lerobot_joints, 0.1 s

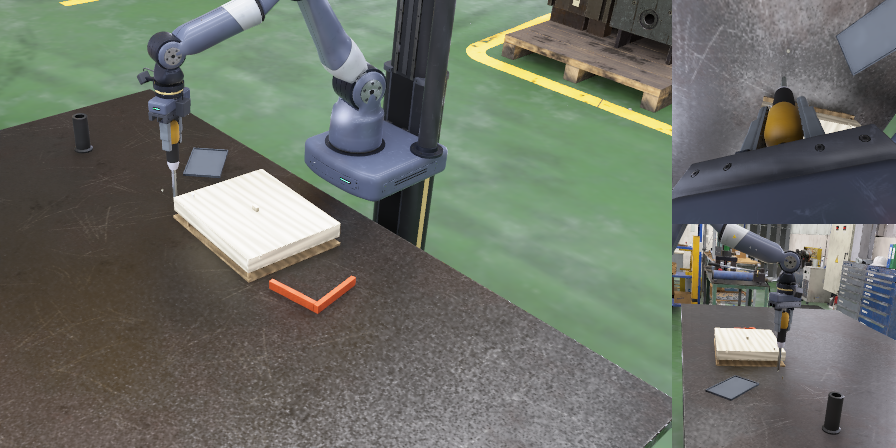R joints 12 39 69 0 71 52, 567 -108 167, 0 0 -100, -90 -44 0, 36. Torso joints 430. Base. Camera 1511 1389 1062, -60 -60 -54, -73 68 5
{"j1.pos": 12.1, "j2.pos": 39.4, "j3.pos": 69.0, "j4.pos": 0.2, "j5.pos": 71.5, "j6.pos": 51.6, "grip.pos": 33, "t1.pos": 430.0, "forward.pos": 0.0, "left.pos": 0.0, "turn_left.pos": 0.0}

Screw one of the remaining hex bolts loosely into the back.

{"j1.pos": 12.2, "j2.pos": 39.6, "j3.pos": 68.9, "j4.pos": 0.2, "j5.pos": 71.5, "j6.pos": 51.5, "grip.pos": 0, "t1.pos": 430.1, "forward.pos": 0.0, "left.pos": 0.0, "turn_left.pos": 0.0}
